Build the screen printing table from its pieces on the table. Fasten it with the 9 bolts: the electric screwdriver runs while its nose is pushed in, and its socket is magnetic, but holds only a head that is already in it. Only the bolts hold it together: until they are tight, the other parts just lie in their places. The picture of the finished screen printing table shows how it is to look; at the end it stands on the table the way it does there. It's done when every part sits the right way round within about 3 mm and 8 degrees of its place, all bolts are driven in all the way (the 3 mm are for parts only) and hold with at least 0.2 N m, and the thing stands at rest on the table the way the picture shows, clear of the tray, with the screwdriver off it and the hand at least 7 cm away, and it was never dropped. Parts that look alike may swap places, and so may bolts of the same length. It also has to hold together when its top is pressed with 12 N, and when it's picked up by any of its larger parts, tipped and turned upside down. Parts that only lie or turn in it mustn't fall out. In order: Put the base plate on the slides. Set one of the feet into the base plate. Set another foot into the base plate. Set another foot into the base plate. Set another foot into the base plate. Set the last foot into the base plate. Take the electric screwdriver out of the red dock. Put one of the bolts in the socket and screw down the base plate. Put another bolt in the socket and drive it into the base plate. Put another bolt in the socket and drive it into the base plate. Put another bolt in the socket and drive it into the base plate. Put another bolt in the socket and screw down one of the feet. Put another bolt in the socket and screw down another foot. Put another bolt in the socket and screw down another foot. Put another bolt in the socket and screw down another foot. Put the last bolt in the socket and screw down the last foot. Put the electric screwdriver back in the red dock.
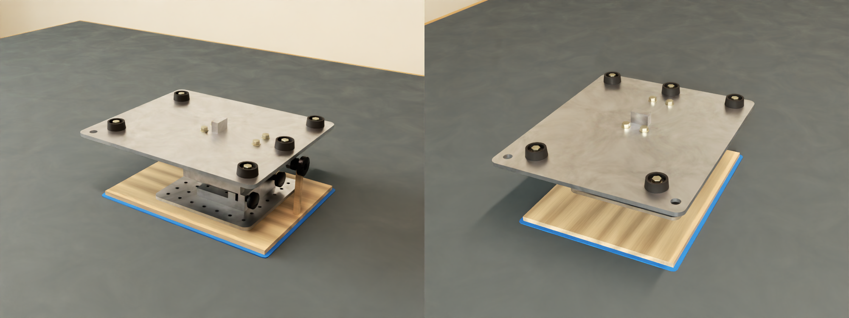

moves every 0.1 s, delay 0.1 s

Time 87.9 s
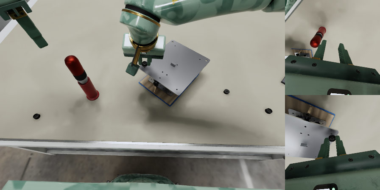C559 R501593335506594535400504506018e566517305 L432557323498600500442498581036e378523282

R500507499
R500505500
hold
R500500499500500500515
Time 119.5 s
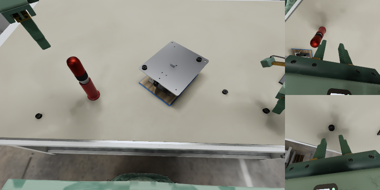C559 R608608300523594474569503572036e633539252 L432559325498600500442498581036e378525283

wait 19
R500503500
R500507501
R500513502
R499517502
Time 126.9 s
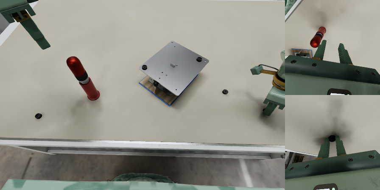C559 R608618301523594474569503572019e632544253 L432558324498600500442498581036e378525283

R494483500501497500500
R483480501501492501500
R471482503500488502500
R462486507500485502500
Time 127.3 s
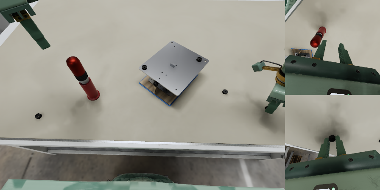C559 R605612301523594476565503576019e632543254 L432558324498600500442498581036e378525283

R458489508501483502500
R457490507501482502505
R457489507501481502500
R457489507501481502500
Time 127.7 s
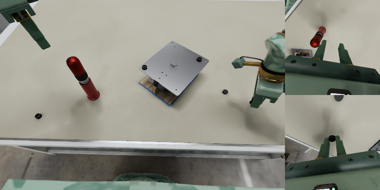C559 R587606303526595484544504590019e628543264 L432558324498600500442498581036e378525283

R456489507501482502500e481492532
R455489507501482501500
R455489507501482500500
R455489505500482500500e470487534
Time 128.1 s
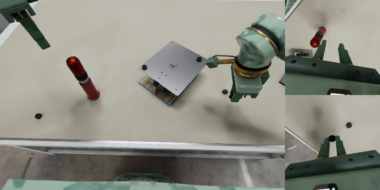C559 R568602306528596493517503599019e619540278 L432558324498600500442498581036e378525283

R455489504500482500500
R455490506501482499500
R456490506500482499500
R457488505500481499500
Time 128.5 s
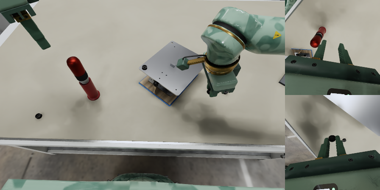C559 R549597308530595501489502599018e604535293 L432559325498600500442498581036e378525283

R459488504501482498500
R461490503501484498500
R467494503500487498500
R479500502500491499500
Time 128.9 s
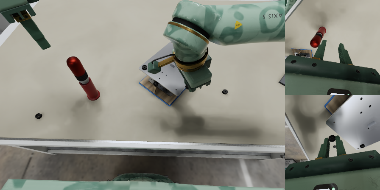C559 R532593310532594510463503593018e587530302 L432559325498600500442498581036e378525283

R490502502
R497502501
R499500500
hold
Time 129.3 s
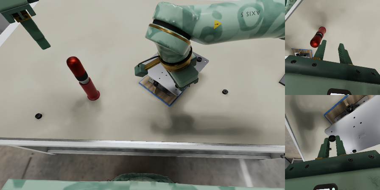C559 R526593311532594512456503590018e581529304 L432559325498600500442498581036e378525283

hold
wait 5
R500500499500499500500
hold
hold
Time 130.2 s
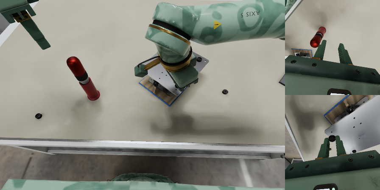C559 R526593311532594513455503589018e581529304 L432559325498600500442498581036e378525283

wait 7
R500500499
R500505500
R500509500
R500510500
R500508499
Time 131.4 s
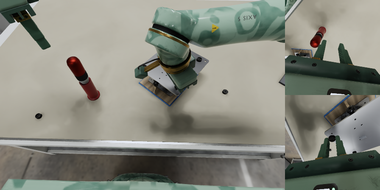C559 R526595311532594513456503590018e581530304 L432559325498600500442498581036e378525283

R500507499
R500505499
hold
R500500500500500500515
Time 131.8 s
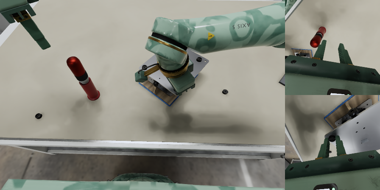C559 R526599311532594513455503589018e581533304 L432559325498600500442498581036e378525283

R500500500500500500511
hold
hold
hold
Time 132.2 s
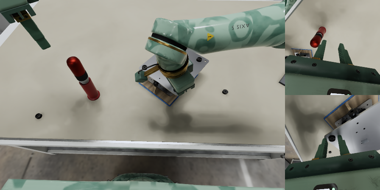C559 R526599311532594513455503589029e581533304 L432559325498600500442498581036e378525283

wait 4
Re495474500
hold
hold
hold
